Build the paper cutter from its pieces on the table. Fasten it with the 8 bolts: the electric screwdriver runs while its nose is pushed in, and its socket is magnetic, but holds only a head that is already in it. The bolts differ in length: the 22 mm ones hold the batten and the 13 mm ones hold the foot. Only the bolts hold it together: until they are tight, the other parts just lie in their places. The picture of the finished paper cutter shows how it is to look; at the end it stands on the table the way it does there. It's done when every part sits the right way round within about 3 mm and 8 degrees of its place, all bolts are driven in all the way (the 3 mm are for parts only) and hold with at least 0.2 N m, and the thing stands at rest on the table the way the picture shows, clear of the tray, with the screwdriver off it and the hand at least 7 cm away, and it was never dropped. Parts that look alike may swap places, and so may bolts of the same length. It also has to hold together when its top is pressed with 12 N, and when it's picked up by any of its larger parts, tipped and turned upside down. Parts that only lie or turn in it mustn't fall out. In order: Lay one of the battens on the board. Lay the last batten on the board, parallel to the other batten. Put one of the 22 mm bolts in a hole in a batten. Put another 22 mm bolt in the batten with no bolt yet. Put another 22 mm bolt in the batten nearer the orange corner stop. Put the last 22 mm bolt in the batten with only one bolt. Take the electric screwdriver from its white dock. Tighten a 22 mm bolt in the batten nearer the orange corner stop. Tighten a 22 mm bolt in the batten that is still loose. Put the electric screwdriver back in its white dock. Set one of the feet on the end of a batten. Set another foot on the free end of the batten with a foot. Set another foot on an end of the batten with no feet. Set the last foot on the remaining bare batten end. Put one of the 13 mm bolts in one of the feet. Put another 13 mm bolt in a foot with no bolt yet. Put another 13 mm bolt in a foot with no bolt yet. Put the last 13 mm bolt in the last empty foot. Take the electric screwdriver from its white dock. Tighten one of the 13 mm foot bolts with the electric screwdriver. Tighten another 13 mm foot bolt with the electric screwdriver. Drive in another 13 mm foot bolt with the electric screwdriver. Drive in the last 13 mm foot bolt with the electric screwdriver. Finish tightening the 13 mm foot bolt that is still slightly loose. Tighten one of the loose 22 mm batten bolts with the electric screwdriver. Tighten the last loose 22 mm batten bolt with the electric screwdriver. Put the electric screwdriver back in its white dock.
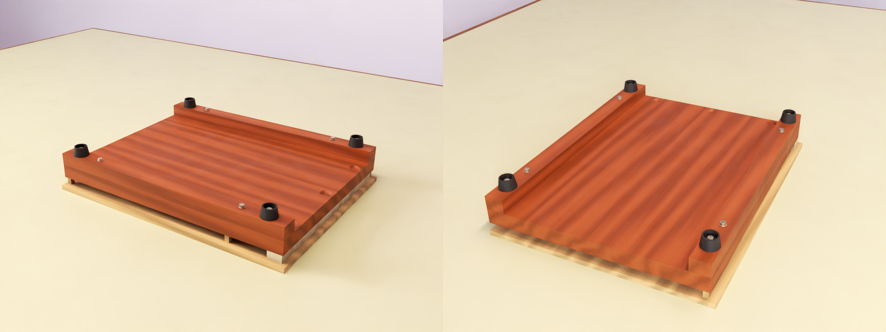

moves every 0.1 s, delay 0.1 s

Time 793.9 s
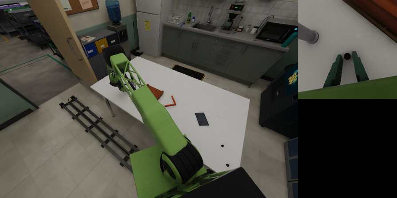C550 R441740480546587520540500408028e446587416 E481550

R501505500
R500503500
R499502500
hold
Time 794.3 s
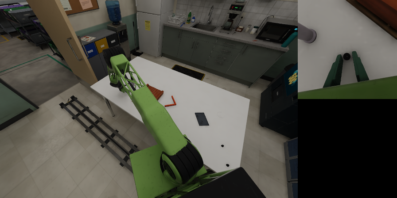C550 R441741480546587520540500408028e446589416 E481550

R500501500500500500488
hold
hold
hold
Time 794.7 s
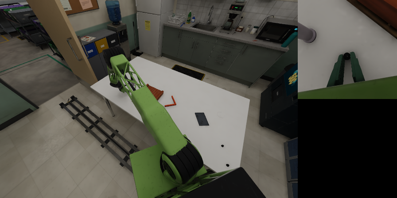C550 R441741480546587520540500408018e446589416 E481550

hold
R500500500500500500497
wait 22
R500499500499500502500
R500497500498500505500
R500497500495500511500
R499498499492500517500
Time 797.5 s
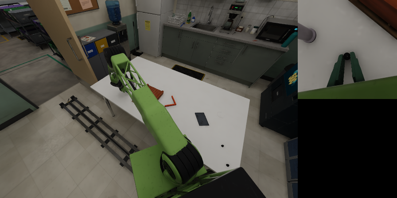C550 R441741480535592515540499409018e449585417 E481550

R499498500491500519500
R498498500492500518500
R498499500492500517500
R499499499493500516500
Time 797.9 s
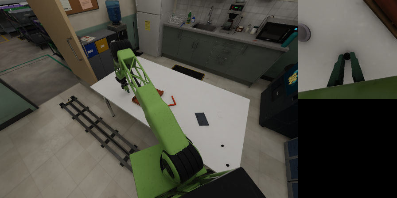C550 R440740480512599505541499409018e461580422 E481550

R500499499493500516500
R499499499493500516500
R499499500493500516500
R498499500493500516500
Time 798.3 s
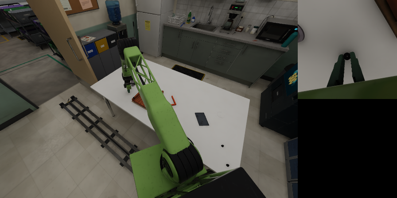C550 R440740480486599494541500409018e471579426 E481550

R498498500492500517500
R498499500491500518500
R499499499490500521500
R499500498490500524500
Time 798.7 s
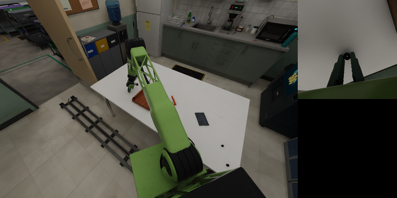C550 R439739479459589481541499409018e482583432 E481550

R498499499488500528500
R497499500487500529500
R499501501490500522500
R500501500495500513500
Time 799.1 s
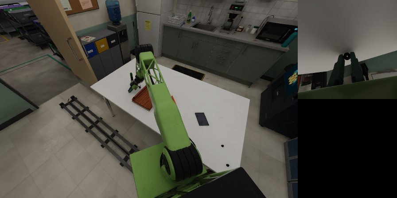C550 R438739479433568470541500409018e495597439 E481550

R500501499498500507500
hold
hold
hold
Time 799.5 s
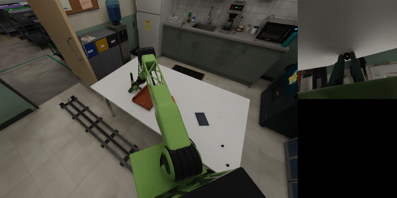C550 R438740479429563469541501409018e497600441 E481550

hold
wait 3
R500500500500500500510
hold
hold
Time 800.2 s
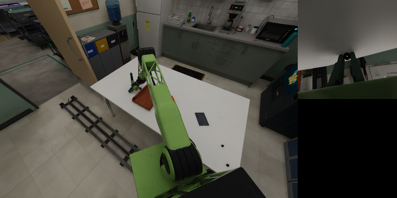C550 R438740479429563469541501409029e497601441 E481550

hold
R500500500500500498500
R500500500502500494500
R501499500506500487500
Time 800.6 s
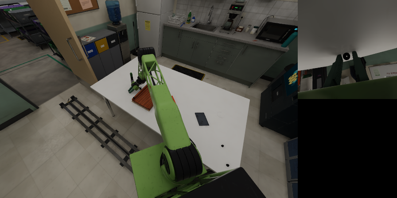C550 R438740479431565469541500409028e496599440 E481550

R501499499510500478500
R501499500512500473500
R501499500512500473500
R502500501511500476500
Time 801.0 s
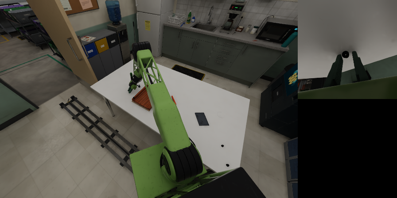C550 R439740479460590482541500409028e483584433 E481550

R501500502510500479500
R501501501508500481500
R500501501508500483500
R500501502508500484500
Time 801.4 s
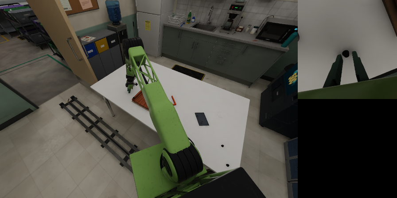C550 R439740479484598492541499409028e472579427 E481550

R501501502507500485500
R501502501506500485500
R501502501507501484500
R501502501508500484500
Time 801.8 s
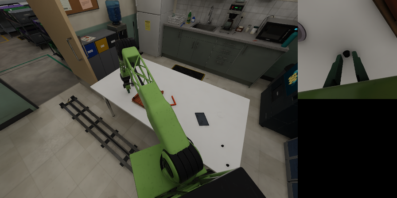C550 R440740480507600502541499409028e461580422 E481550

R501502500507500485500
R501502500505500487500
R501502500504500491500
R501501500
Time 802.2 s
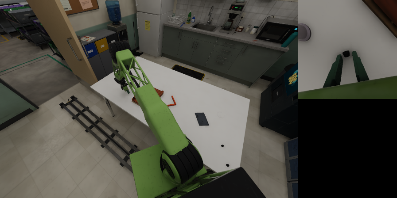C550 R440741480528595512540500409028e454583419 E481550

hold
R501500501501500499500
hold
hold
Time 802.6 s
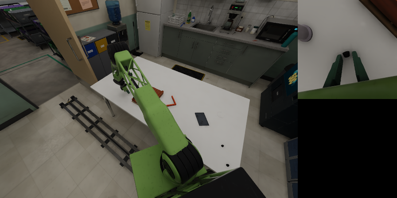C550 R440741480529595513541500409028e453583419 E481550

hold
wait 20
R500501500
R499502499500499500500
R499503500499498500500
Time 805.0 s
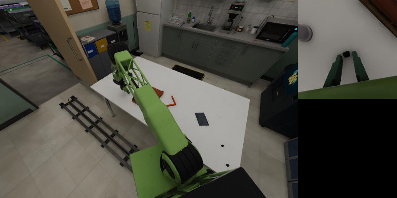C550 R440742480529595513541500409028e453583419 E481550

R500502500500498500500
R500502501500498500500
R500501500
hold
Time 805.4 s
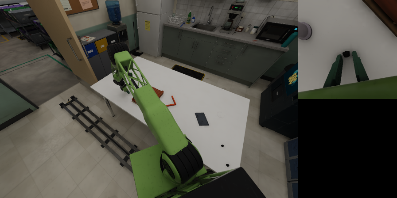C550 R440742480529595513543500410028e453584419 E481550

R500501500500500500485
hold
hold
hold
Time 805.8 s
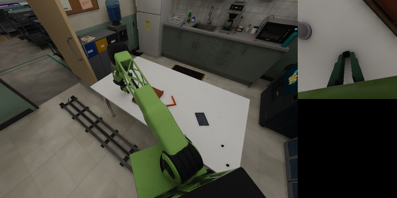C550 R440742480529595513543500410017e453584419 E481550

hold
R500500500500500500495
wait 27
R500499500
R499496500
R501490501500501500500
R508482502498502500500
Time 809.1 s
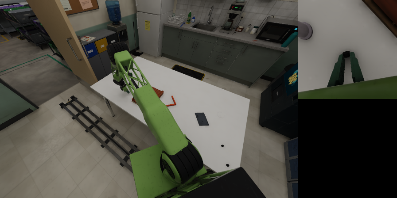C550 R441739480529595513543499410017e453582418 E481550

R518477504495503499500
R530475504490506498500
R540475502485508498500
R546476499480509501500
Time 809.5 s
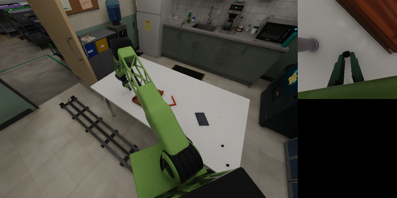C550 R453729482531595497535486407017e464576422 E481550

R545478495476509506500
R540480492473509512500
R533482492471508518500
R525485497471507526500
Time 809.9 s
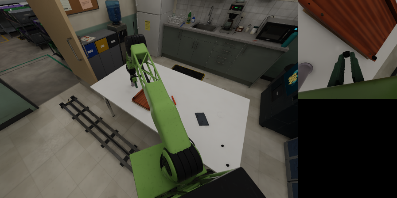C550 R470720479512590458529457415017e486577431 E481550

R520487503472507533500
R517491512477506539500
R515494520482506544500
R518497525488506545500
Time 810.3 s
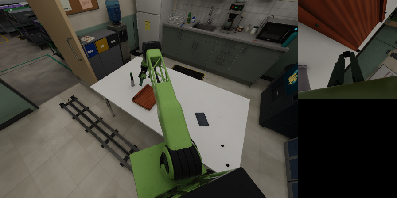C550 R478715483463563432550452428017e513596443 E481550

R522500529493506545500
R526502528498506542500
R529507526501507539500
R525510518502506530500
